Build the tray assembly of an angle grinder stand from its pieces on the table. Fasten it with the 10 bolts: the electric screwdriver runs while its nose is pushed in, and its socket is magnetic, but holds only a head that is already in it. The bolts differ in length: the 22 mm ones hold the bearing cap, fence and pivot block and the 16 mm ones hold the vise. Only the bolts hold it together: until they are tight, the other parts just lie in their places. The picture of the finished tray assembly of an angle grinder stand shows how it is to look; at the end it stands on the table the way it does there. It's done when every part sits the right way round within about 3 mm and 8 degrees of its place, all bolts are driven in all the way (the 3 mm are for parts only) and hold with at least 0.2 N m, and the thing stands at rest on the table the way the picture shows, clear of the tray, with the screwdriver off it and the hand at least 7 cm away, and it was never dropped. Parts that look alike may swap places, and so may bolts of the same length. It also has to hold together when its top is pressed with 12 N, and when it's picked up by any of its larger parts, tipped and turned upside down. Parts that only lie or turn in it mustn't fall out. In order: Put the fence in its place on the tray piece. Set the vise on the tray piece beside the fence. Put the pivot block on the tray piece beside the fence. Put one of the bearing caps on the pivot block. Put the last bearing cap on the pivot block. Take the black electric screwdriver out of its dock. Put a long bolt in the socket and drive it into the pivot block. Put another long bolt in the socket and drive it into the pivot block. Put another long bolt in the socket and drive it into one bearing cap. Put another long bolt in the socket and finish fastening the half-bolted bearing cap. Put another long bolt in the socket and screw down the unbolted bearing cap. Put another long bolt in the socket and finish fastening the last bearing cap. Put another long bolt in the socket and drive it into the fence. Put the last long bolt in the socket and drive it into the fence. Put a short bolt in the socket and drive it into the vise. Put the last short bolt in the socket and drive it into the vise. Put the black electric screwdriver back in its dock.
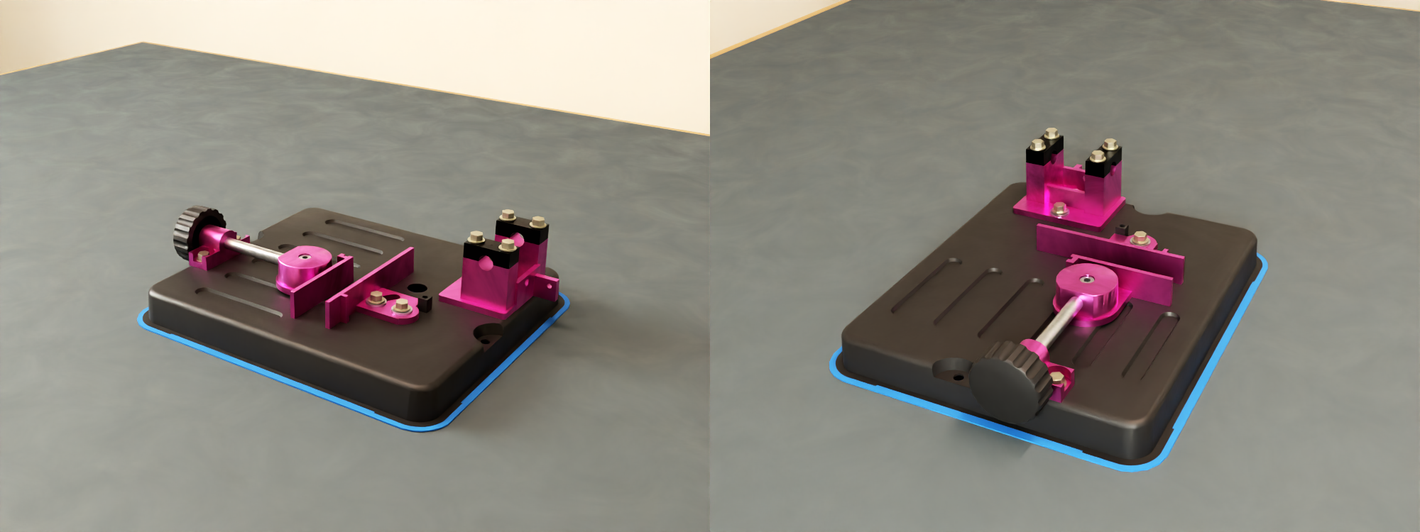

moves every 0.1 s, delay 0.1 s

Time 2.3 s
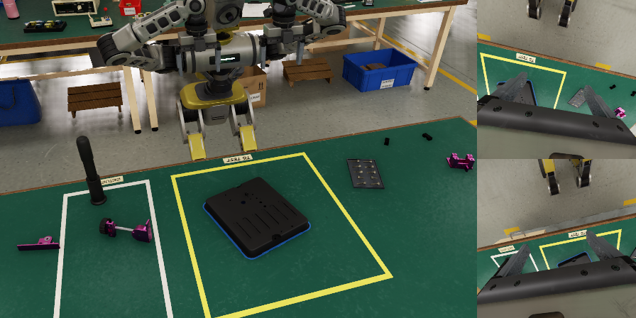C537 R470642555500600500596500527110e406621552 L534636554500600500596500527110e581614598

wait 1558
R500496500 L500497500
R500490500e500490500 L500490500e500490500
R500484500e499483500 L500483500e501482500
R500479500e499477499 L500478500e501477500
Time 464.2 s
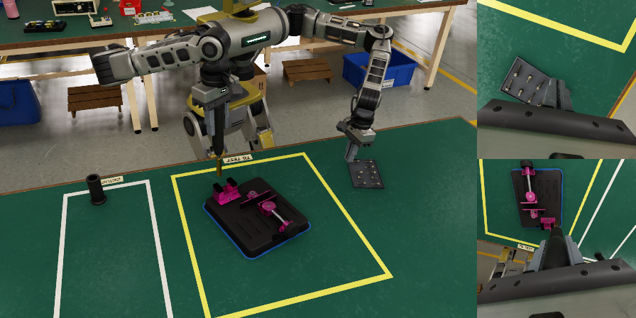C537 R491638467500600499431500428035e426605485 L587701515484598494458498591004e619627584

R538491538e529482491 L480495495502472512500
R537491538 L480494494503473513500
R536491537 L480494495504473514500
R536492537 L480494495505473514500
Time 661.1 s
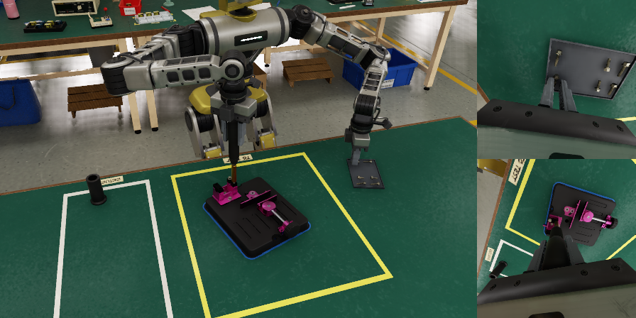C537 R497657478500600500588500452035e427613487 L598709522501600501487501401012e622647589

L500503501
R500505500 L500503501
L500503500
R499505500
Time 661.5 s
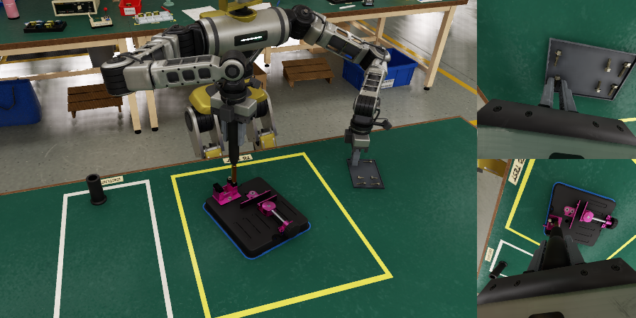C537 R497657478500600500588500452035e427613487 L598710523501600501487501401012e621647590

hold
R500505500 L500500500500500500488
hold
R500505500
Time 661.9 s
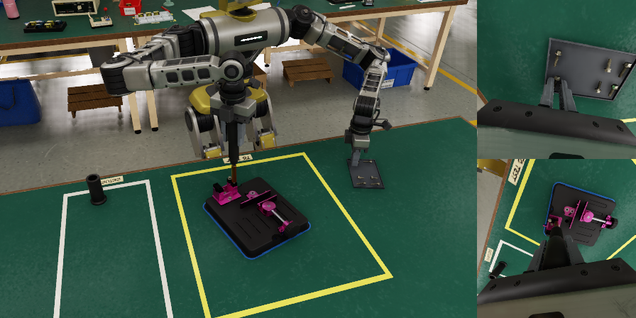C537 R497657478500600500588500452035e426613487 L597710523501600500487501401004e621647590

hold
hold
hold
R500505500
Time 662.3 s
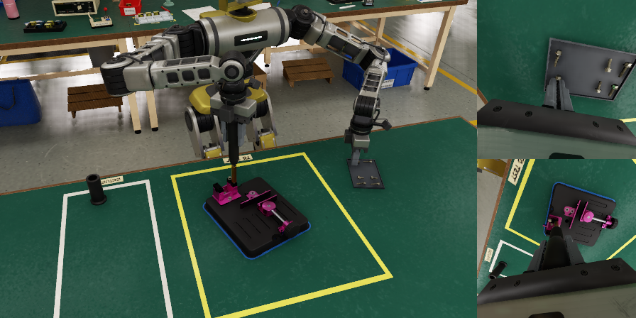C537 R497658478500600500588500452035e426614487 L597710523501600500487501401004e621647590

hold
hold
R500505500
hold
